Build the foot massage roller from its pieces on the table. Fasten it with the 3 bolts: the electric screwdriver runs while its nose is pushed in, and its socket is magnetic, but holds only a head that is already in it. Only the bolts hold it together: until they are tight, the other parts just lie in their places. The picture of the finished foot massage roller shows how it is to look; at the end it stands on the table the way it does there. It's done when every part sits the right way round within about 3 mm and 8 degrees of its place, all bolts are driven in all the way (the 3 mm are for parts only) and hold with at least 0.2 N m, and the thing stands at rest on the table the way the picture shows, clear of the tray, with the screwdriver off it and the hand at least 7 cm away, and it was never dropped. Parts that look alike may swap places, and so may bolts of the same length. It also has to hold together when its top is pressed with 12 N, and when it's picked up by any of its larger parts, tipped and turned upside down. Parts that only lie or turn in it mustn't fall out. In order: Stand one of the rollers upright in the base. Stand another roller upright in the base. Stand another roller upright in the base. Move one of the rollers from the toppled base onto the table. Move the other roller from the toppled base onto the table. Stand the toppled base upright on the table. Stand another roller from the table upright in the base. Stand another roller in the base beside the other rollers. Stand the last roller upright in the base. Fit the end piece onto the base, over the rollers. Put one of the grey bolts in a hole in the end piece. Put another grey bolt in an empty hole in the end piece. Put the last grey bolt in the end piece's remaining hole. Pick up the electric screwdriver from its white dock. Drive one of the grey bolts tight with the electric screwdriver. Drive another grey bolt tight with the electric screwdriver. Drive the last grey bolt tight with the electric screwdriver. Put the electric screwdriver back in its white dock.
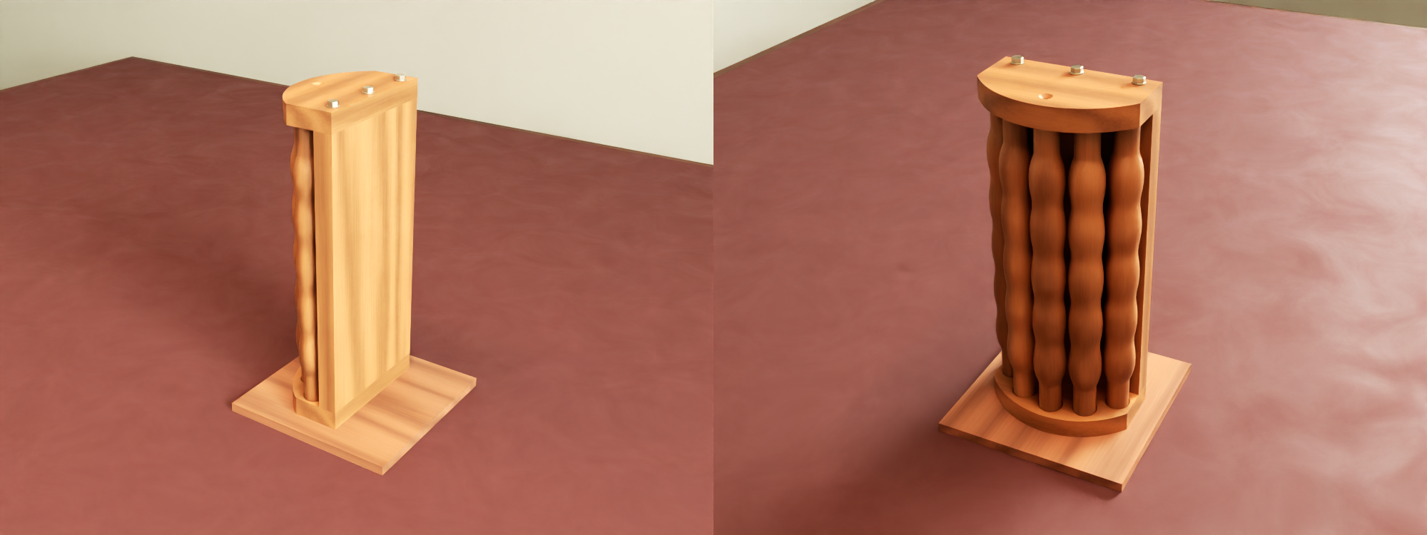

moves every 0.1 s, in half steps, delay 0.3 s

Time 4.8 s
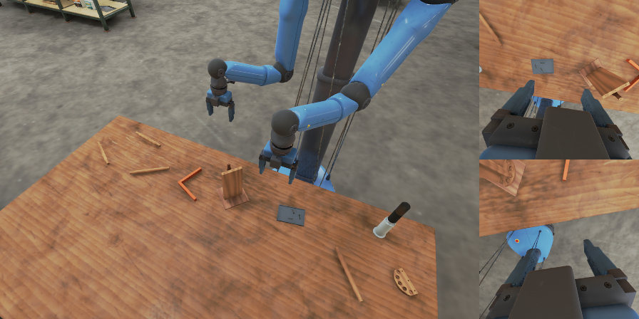C550 R478683468500600498410501544094e547647501 L529673375499600496410501544094e595625421

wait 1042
R493502500500496500500 L498498497500498500500
R486504500500490500493 L497498492500496500500
R472506501500480500500 L493496485500494500500
R459508503500472500485 L490496478500490500500
R443514501500462500500 L489494471500486500500
R431518499500452500490 L487492468502484499500
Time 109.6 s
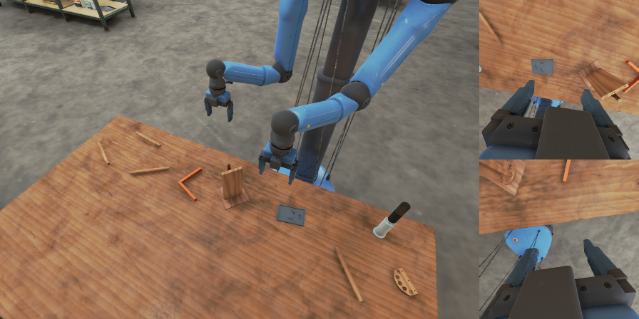C550 R474684468500600498407501536090e544647500 L528673373499600496409501541094e593623419

R420520501500446500500 L486492471502486499500
R411522502500442500490 L489494476500488500500
R408524502501438502500 L492496484498492501500
R408522502499438503490 L496496490500496500500
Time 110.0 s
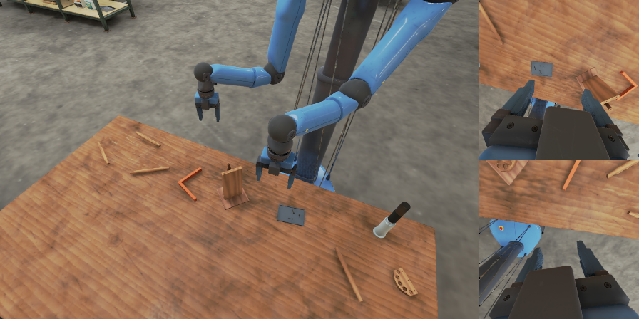C550 R459688468501600498400501502069e532645496 L525671367500600497405501531094e589617414

R408520502498438501500
R410520500500440500492
R416518502501442502500
R424516503499448503495
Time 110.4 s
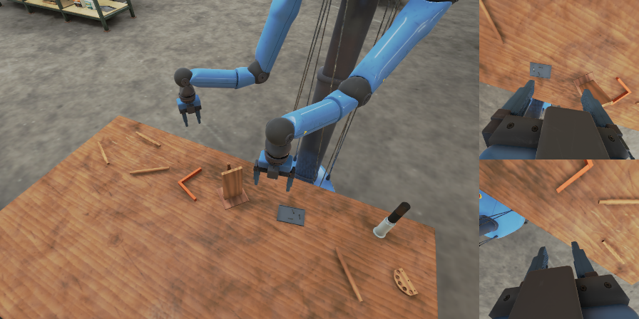C550 R441693469502600498408501461048e520642493 L524671364500600497404501527094e588615413

R437512502499458503500
R452508502499468503500
R468504502501478502500
R483502499501488502500
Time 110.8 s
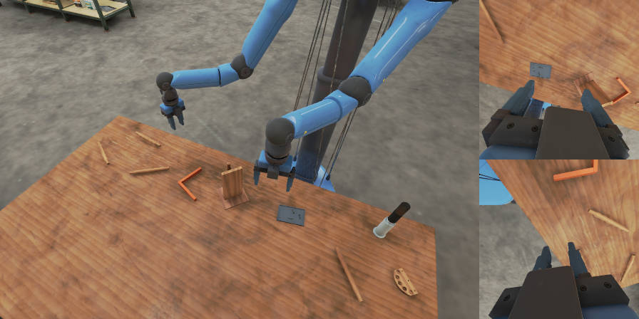C550 R422697469502600499434500425035e499632489 L524671364500600497404501528094e588615413

R493500500498494501500
R500500500500498500503
hold
hold
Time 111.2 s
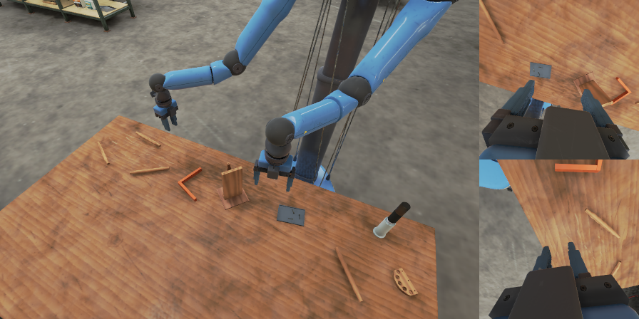C550 R417698469501600499443500418035e494629488 L524671364500600497404501528094e588615413

R501500502500500500495
hold
hold
R500498500500500500506
hold
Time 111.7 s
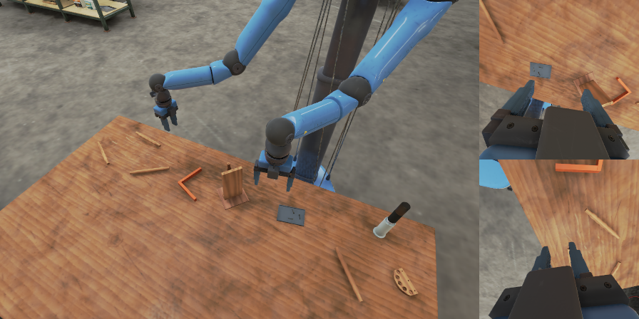C550 R417698469501600499443500418038e494629488 L524671364500600497404501528094e588615413

hold
hold
hold
hold
hold
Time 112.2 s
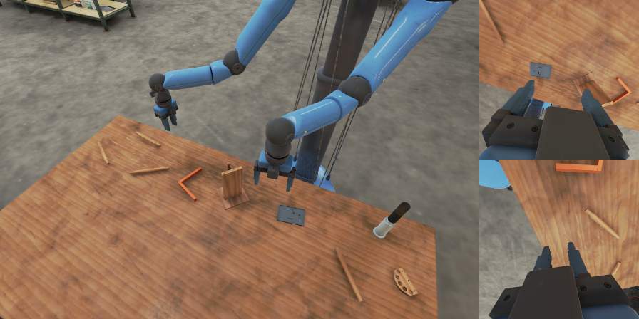C550 R417698469501600500443500418034e494629488 L524671364500600497404501528094e588615413

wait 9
B500495500
B500485500
B500474500
B500465500
B500460500
B500458500
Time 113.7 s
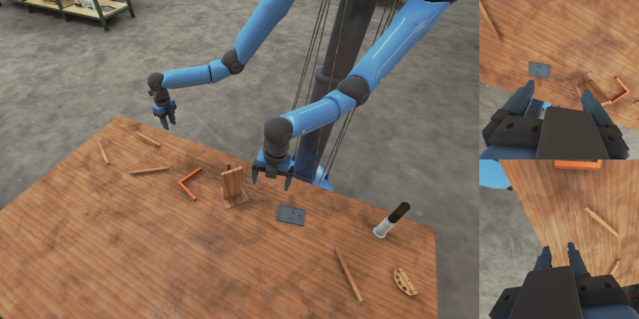C550 R414697471501600500443500418034e492629490 L522671365499600498404500528094e586615414

B500461500
B500468501
B500479501
B500491500
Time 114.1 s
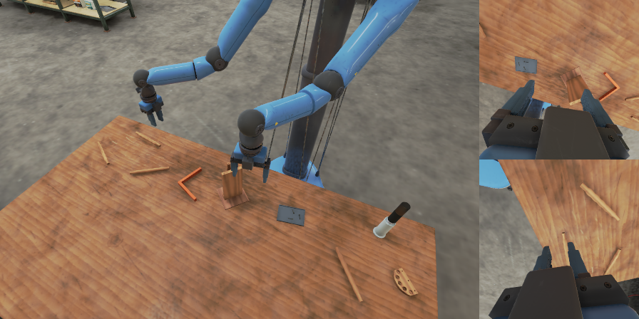C550 R397699479502600499443500418034e477629497 L504671374500600497404501528094e571615421

hold
hold
hold
hold
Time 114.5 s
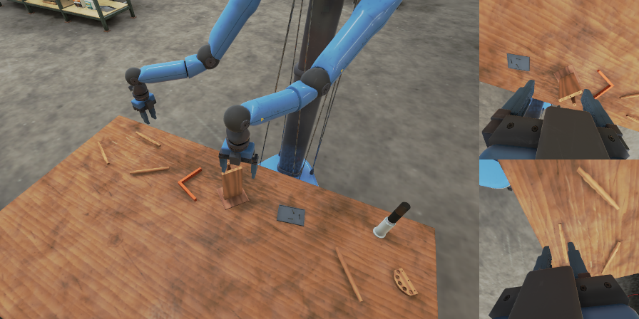C550 R390699483502600499443500418034e468629501 L497671378500600497404501527094e561615426

hold
hold
hold
hold
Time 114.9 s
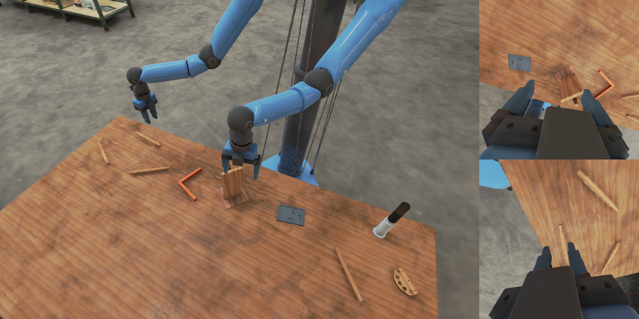C550 R391698482501600500443500418034e468629501 L499671377500600497404500527094e562615425

hold
hold
hold
hold
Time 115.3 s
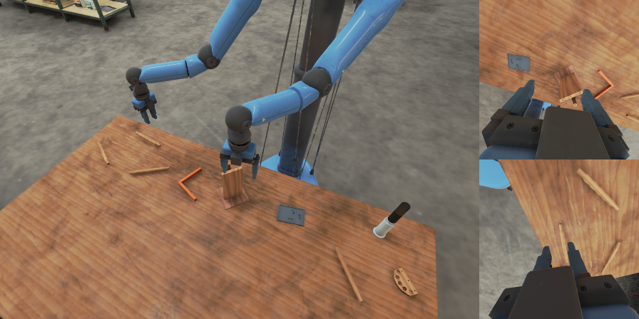C550 R390698482501600499443500418034e468629501 L498671377500600497404501528094e562615426

hold
hold
hold
hold
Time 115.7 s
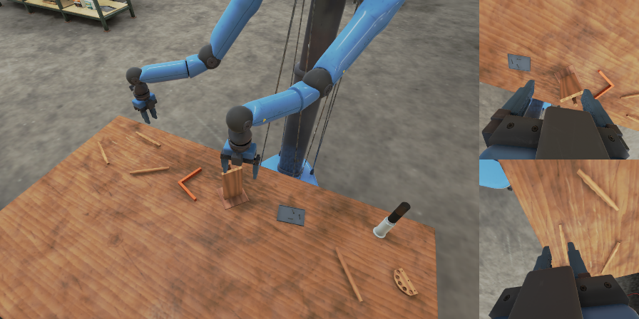C550 R391698482501600499443500418034e468629501 L498671377500600497404501527094e562615426

hold
hold
hold
hold
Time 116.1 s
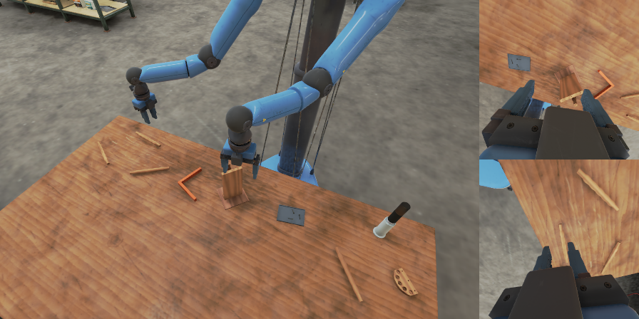C550 R391698482501600500443500418034e468629501 L498671377500600497404501527094e562615426

hold
hold
hold
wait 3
R500502500 L500502500
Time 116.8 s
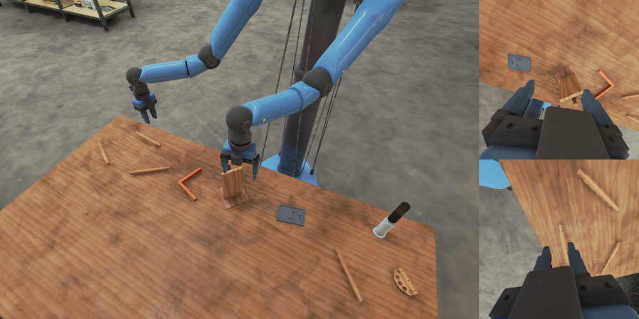C550 R391698482501600500443500418034e468629501 L498671377500600497404501527094e562615426

R500512500e500514500 L500512500e500514500
R500526500e500530500 L500526500e500530500
R500540500e500544500 L500540500e500544500
R500550500e500552500 L500550500e500552500
R500558500e500560500 L500558500e500560500
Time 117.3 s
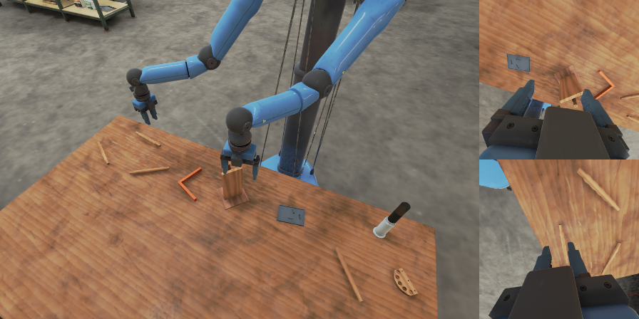C550 R391701482501600499443500418034e468632501 L498674377500600497404501527094e562618426

R500562500e500568500 L500562500e500568500
R500562500e500576500 L500562500e499574498
R500560500e500584500 L500560500e496578498
R498554501e500586500 L500554500e495580496
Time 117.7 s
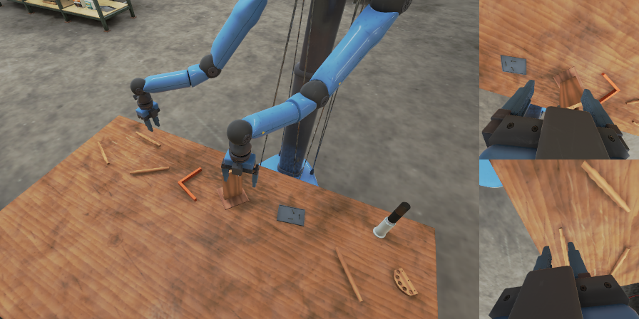C550 R391714482501600499443500418034e468642501 L498687377499600497404500528094e562629426

R498546501e497584499 L499546498e495578496
R497536499e497576499 L497534499e492568495
R497522499e497562499 L497522499e492554495
Re497542499 Le494536494
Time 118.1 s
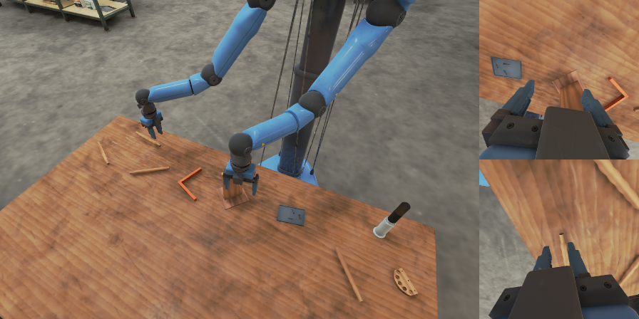C550 R391725482500600499443499418034e468650501 L498698377499600497404500528094e563637426

hold
hold
hold
R503502501 L503502501
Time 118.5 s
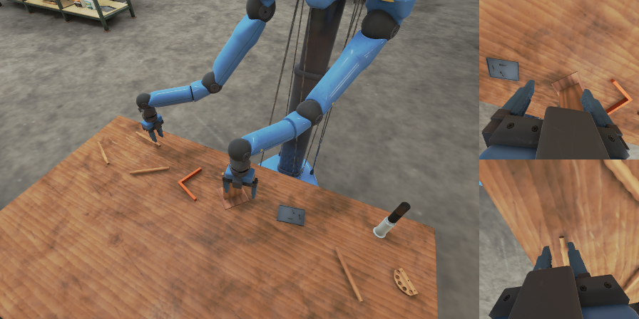C550 R391729482501600500443500418034e468661501 L498702377500600497404501527094e562647426

hold
hold
hold
R500500500
hold
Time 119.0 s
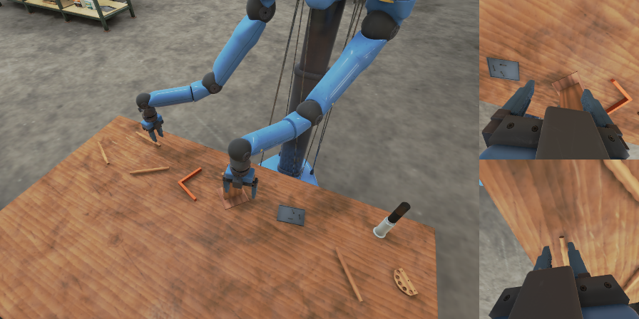C550 R391729482501600499443500418034e468660501 L498702377500600497404501527094e562646426

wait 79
R500504500
R499510498
R498520497
R497532495
R498538494
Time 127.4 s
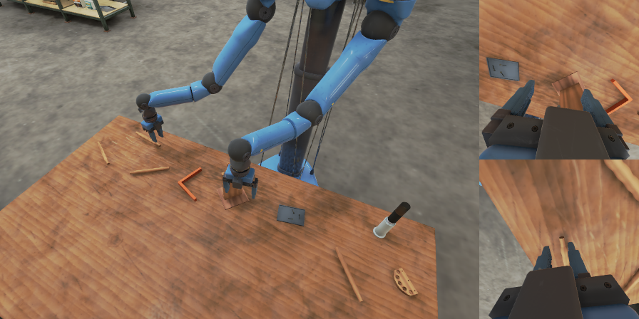C550 R391730482502600500443501418034e467660501 L498702377500600497404501527094e562646426

R500538496
R499530498
R497522499
R497512499
